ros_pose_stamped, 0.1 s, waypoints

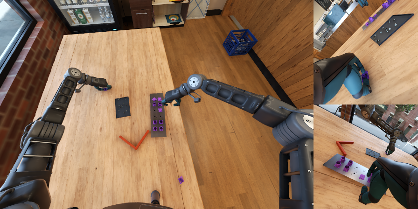R 502 -43 82, -12 -1 -99, -9 100 0, 19, tips 17 23 107, 17 71 108, 6 43 74, -10 40 66. L 615 443 -4, 13 4 -99, -31 95 0, 8, tips 17 -31 106, 18 -63 107, 7 -45 63, -10 -43 56. Base. Head 7 65. Camera 220 7 684, 42 5 -91, 12 -99 0
right_pose: {position: {x: 0.5017, y: -0.0431, z: 0.0822}, orientation: {x: 0.047, y: -0.997, z: 0.002, w: 0.063}}
right_gripper: {position: 0.0192}
right_thumb: {thumb_x: 0.0169, thumb_y: 0.0229, thumb_z: 0.1067}
right_index: {index_x: 0.0170, index_y: 0.0708, index_z: 0.1078}
right_middle: {middle_x: 0.0064, middle_y: 0.0434, middle_z: 0.0739}
right_ring: {ring_x: -0.0100, ring_y: 0.0405, ring_z: 0.0660}
left_pose: {position: {x: 0.6154, y: 0.4433, z: -0.0040}, orientation: {x: -0.155, y: 0.985, z: 0.010, w: 0.070}}
left_gripper: {position: 0.0085}
left_thumb: {thumb_x: 0.0172, thumb_y: -0.0308, thumb_z: 0.1058}
left_index: {index_x: 0.0178, index_y: -0.0635, index_z: 0.1069}
left_middle: {middle_x: 0.0066, middle_y: -0.0451, middle_z: 0.0627}
left_ring: {ring_x: -0.0099, ring_y: -0.0427, ring_z: 0.0558}
base: {forward: 0.0000, left: 0.0000, turn_left: 0.000}
head: {pan: 0.123, tilt: 1.135}

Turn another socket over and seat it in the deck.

right_pose: {position: {x: 0.5013, y: -0.0434, z: 0.0814}, orientation: {x: 0.047, y: -0.997, z: 0.002, w: 0.063}}
right_gripper: {position: 0.0194}
right_thumb: {thumb_x: 0.0169, thumb_y: 0.0236, thumb_z: 0.1067}
right_index: {index_x: 0.0170, index_y: 0.0702, index_z: 0.1078}
right_middle: {middle_x: 0.0064, middle_y: 0.0434, middle_z: 0.0740}
right_ring: {ring_x: -0.0100, ring_y: 0.0404, ring_z: 0.0657}
left_pose: {position: {x: 0.6154, y: 0.4433, z: 0.0260}, orientation: {x: -0.155, y: 0.985, z: 0.012, w: 0.069}}
left_gripper: {position: 0.0000}
left_thumb: {thumb_x: 0.0177, thumb_y: -0.0344, thumb_z: 0.1046}
left_index: {index_x: 0.0180, index_y: -0.0602, index_z: 0.1056}
left_middle: {middle_x: 0.0066, middle_y: -0.0443, middle_z: 0.0628}
left_ring: {ring_x: -0.0099, ring_y: -0.0423, ring_z: 0.0562}
base: {forward: 0.0000, left: 0.0001, turn_left: 0.000}
head: {pan: 0.133, tilt: 1.131}
